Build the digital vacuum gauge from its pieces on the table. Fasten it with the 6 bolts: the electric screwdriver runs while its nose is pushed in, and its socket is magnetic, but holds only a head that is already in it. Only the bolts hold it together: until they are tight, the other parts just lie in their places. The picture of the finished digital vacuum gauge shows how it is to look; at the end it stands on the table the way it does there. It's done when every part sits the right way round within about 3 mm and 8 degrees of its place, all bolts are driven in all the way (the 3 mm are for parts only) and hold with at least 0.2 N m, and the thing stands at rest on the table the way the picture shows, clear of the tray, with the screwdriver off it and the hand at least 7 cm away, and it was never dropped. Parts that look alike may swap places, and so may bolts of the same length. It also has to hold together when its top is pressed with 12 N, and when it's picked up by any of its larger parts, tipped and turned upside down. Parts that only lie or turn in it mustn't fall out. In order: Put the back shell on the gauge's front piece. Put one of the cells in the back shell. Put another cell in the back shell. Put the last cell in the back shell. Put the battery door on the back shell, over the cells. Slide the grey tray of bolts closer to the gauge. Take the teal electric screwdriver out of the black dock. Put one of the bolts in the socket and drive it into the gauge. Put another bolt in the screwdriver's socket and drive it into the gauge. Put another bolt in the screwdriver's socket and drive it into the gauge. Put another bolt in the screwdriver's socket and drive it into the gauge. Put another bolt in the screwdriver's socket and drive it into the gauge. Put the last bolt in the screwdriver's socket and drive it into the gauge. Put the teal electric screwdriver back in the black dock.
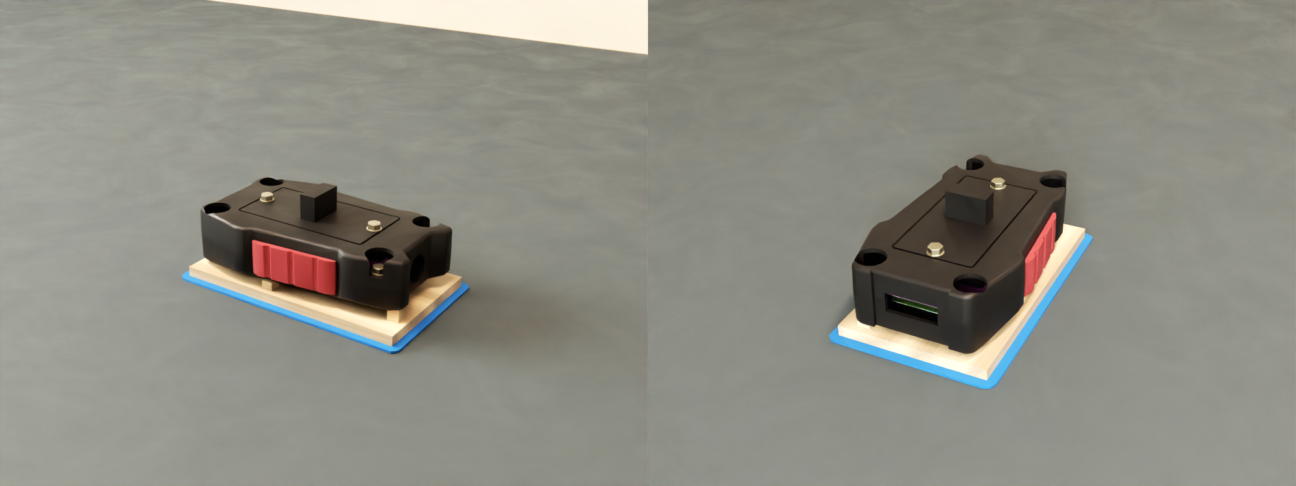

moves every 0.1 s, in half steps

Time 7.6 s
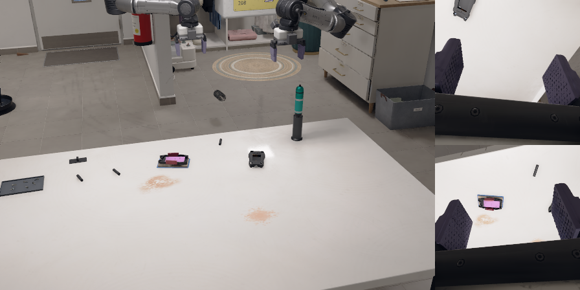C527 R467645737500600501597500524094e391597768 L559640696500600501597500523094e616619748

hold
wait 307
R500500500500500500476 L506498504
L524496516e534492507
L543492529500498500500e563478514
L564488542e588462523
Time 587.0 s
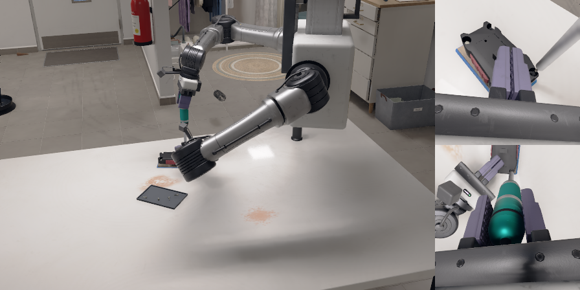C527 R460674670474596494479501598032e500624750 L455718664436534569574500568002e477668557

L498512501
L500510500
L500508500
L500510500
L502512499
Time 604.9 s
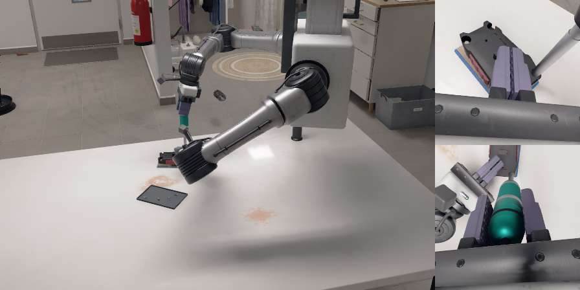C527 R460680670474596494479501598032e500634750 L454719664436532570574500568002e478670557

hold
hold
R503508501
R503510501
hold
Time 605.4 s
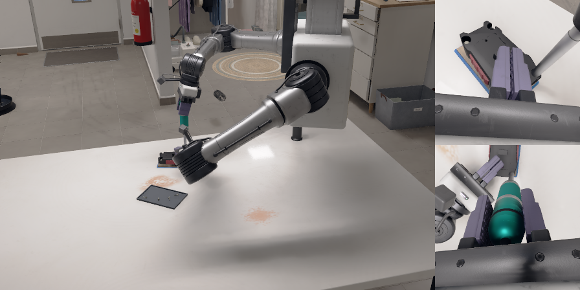C527 R460681670474596494479501598032e500634750 L454719664436532570574500568002e478670557

hold
hold
hold
hold
Re504532498
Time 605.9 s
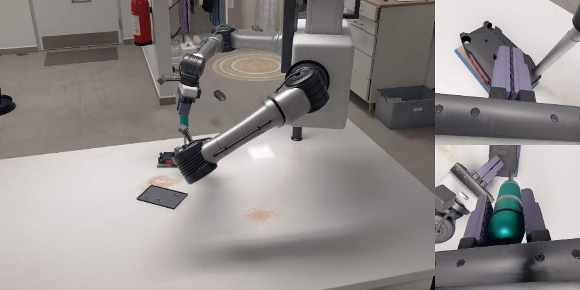C527 R460681670474596494479501598032e500634750 L454719664436532570574500568002e478670557

hold
R502510499
hold
hold
R503510501
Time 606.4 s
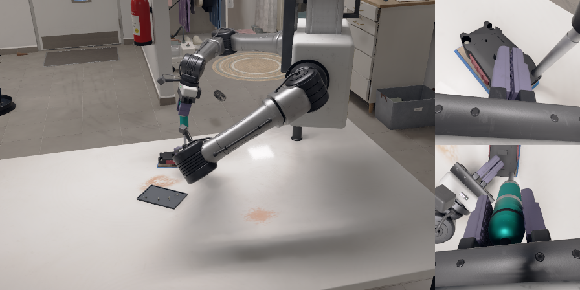C527 R460681670474596494479501598032e500638749 L454719664436532570574500568002e478670557

hold
hold
hold
R502510499
hold
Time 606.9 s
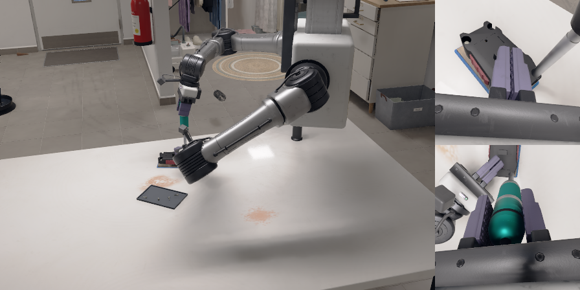C527 R460681670474596494479501598032e501638750 L454719664436532570574500568002e478670557

hold
hold
hold
R502510499
hold
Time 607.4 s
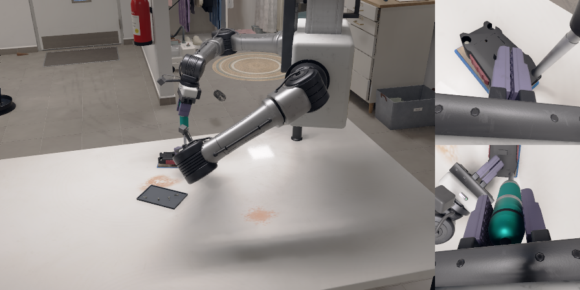C527 R460682670474596494479501598032e501638749 L454719664436532570574500568002e478670557

hold
R503510501
hold
hold
hold
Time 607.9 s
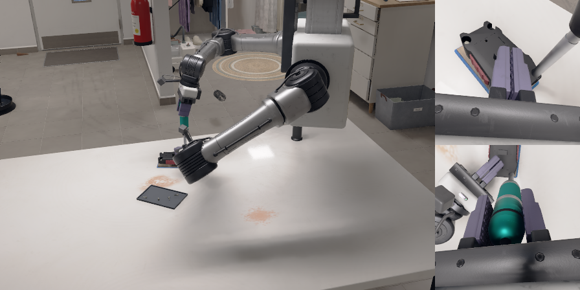C527 R460682670474596494479501598032e501638750 L454719664436532570574500568002e478670557

R502510499
hold
hold
hold
hold
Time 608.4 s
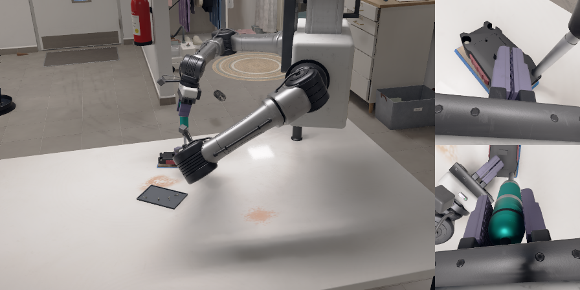C527 R460682670474596494479501598032e501638749 L454719664436532570574500568002e478670557

R503510501
hold
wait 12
R502504499
R502498499
R503494501
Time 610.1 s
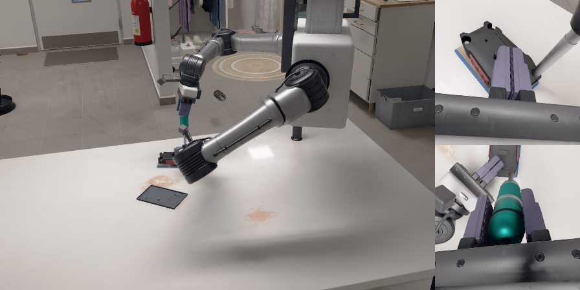C527 R460681670474596494479501598032e500638749 L454719664436532570574500568002e478670557

R503492501
R503484501
R501472502
R500460500
R499450498 L502508495497498497508
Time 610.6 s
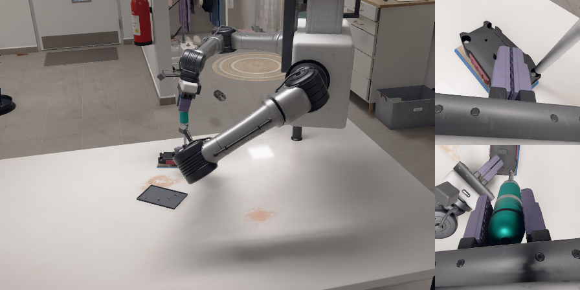C527 R460676670474596494479501598032e500635750 L454719664436532570574500568002e478670557

R501430497 L496496482496496495500
R502416499 L490484467492488491500
R500424500 L480486450482466479500
R497444499 L478500435474444465500e478464510
R498470501 L483508436473434457500
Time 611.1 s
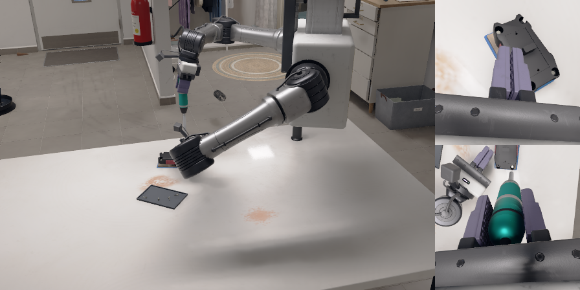C527 R460658670474596494479501598032e499625749 L451717654428549549555499583002e475663556

L487510440476434454500
L491512445484434453500
L492514447489432455500
L495510448496432456500
L496506451501432456500
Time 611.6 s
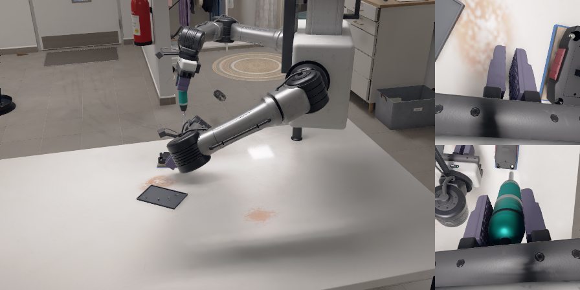C527 R460657670474596494479501598032e499625749 L449720639442582499497499600009e474662559

L495506454506432458500
L494506457510432463500
L492506458514434468500
L491504460518434470500
L492504462519434474500
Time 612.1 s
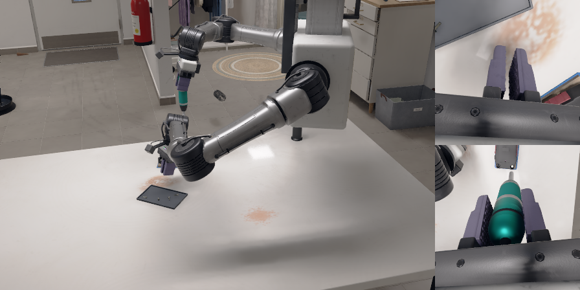C527 R460657670474596494479501598032e499625749 L447721627479597485439499579009e477666555

L493504464521434478500
L493506464523434483500
L491504460523434488500
L488502457520434491500
L485504456519434494500e527506451
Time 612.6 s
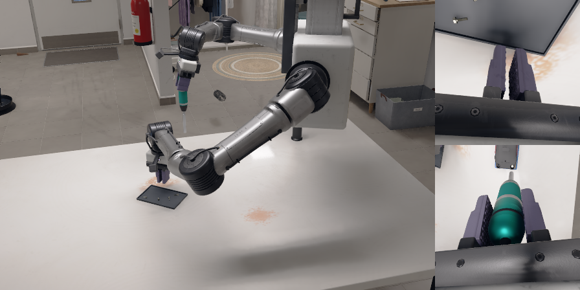C527 R460657670474596494479501598032e499625749 L445722616499600500404499528009e483671544

L486510454516436497500
L486516454513440499500
L489524465507456501500
L492528482503474501500
L493520494
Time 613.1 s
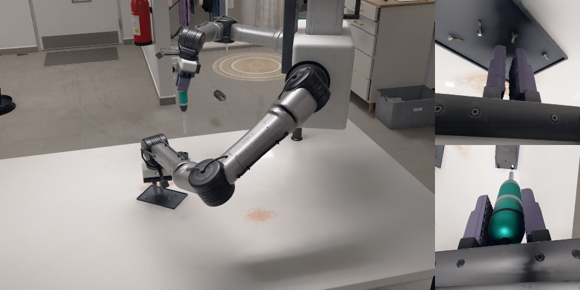C527 R460657670474596494479501598032e499625749 L442727606498600509402500483009e490673535

L496506500
hold
hold
hold
hold
hold
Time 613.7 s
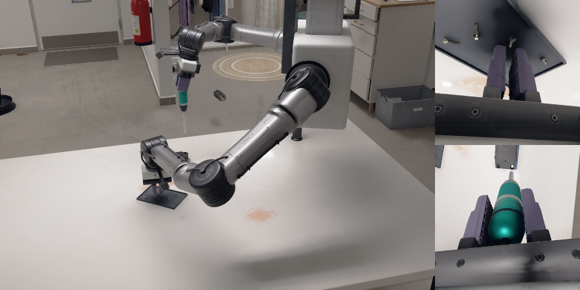C527 R460657670474596494479501598032e499625749 L441728606498600509402499482009e490674535

hold
hold
L500500500
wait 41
L498506501
L497514503
L499514503
L500510500
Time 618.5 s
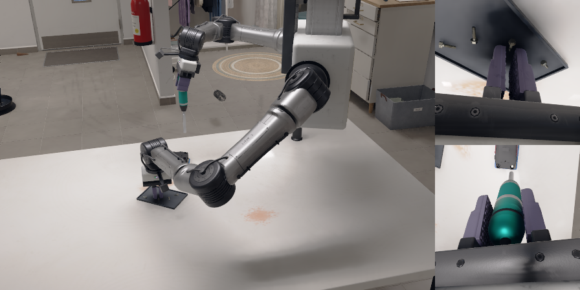C527 R460657670474596494479501598032e499625749 L441730607498600509402499482009e490675536

L501508497
L501508497
L499506498
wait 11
L500506500500500500491
hold
hold
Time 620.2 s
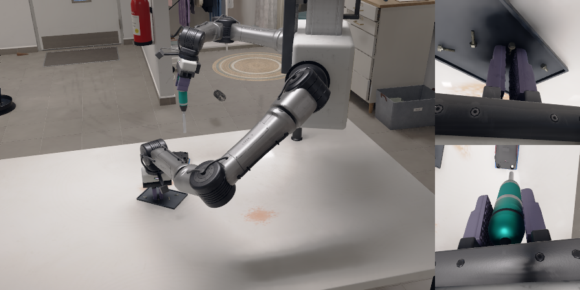C527 R460657670474596494479501598032e499625749 L441731606498600509402500482009e490675536

hold
hold
hold
hold
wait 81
L502498499
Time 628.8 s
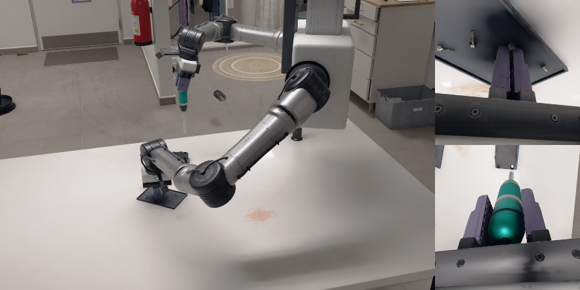C527 R460657670474596494479501598032e499625749 L441731606498600509402500482002e490675536

L502482499500502500500
L505462502500516500500
L507446510497538499500
L511444519494556501500
L517454530489566500500
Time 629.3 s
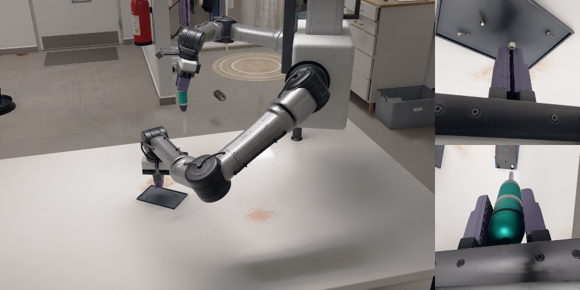C527 R460657670474596494479501598032e499625749 L443719609500600506401499513002e487670536

L522468536486568502500
L523480542483568505500
L522488541482568510500
L522494541482568514500
L519498540481568517500
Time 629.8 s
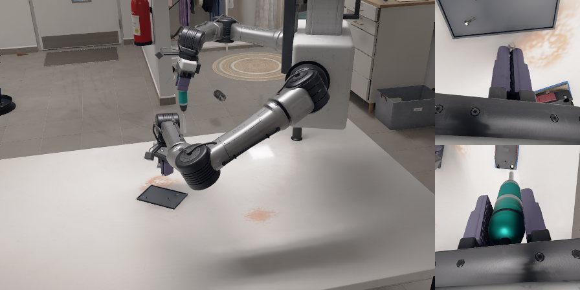C527 R460657670474596494479501598032e499625749 L449715620491599492428499570002e480666545

L517498539483568521500
R502498499500504500500 L515498539484568524500e482482528
R505496496500514500500 L515500539487568530500
R508496494500526500500 L514498542488568533500
R510498493500536500500e492488486 L517498543494568535500
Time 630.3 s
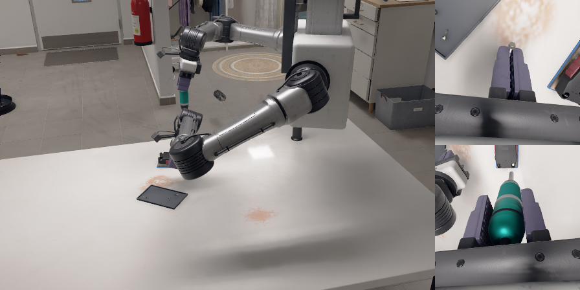C527 R461657669473596497493501600032e498624748 L454715631459591494485500599002e476663552

R511498495500542500500 L516496547500568539500e495492504
R511498495500544500500 L517496549503568542500
R510498493500544500500 L517492554508568544500
R508502494500544500500 L521498554514568542500
R508498494500544500500 L525496557523568542500
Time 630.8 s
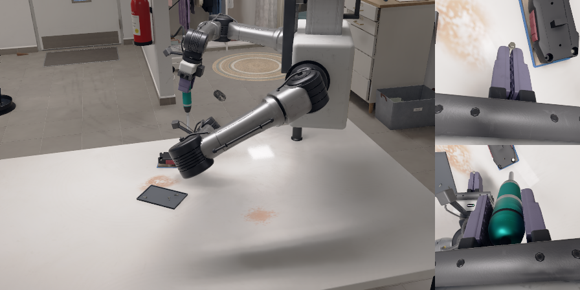C527 R464657668474596508533501594032e496622743 L459714645435568534546500589002e476662552

R509498496500544500500e490482482 L529494562529568542500
R508500494502544499500e492470482 L532494564535568539500
R508504494500544500500e491472480 L536500567541566534500
R508508494500544500500e494470481 L536510558537556525500
R507506495500542500500e494468481 L530516544524538516500
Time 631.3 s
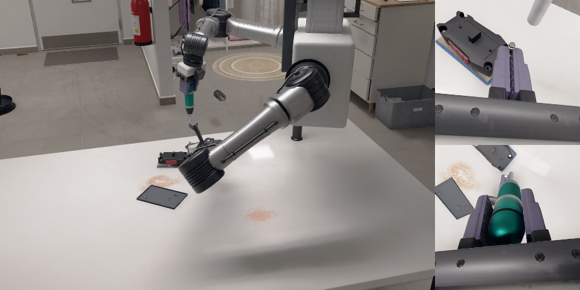C527 R467658667480596518568500573032e494615738 L468714662453531583587500550002e482670547

R503512497500538500500 L516524528511518506500
R503506497500530500500 L506512513505506502500
R503506497500518500500 L499504503
R501502497500508500500
hold
